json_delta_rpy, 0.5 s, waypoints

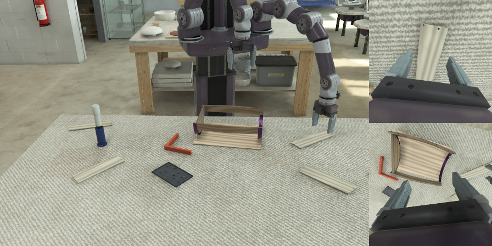R 349 -29 345, 0 0 -100, 0 100 0, 94. L 508 318 55, 0 0 -100, 96 27 0, 78. Base. Camera 1742 -591 841, -87 18 -46, 23 97 -4

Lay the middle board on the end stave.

{"right": {"position": {"x": 0.2, "y": -0.3, "z": -0.1}}, "left": {"position": {"x": 9.1, "y": -38.9, "z": -40.8}, "rotation": {"roll": 0.0, "pitch": -0.1, "yaw": 0.5}}, "base": {"forward": 0.1, "left": 0.1, "turn_left": 0.0}}
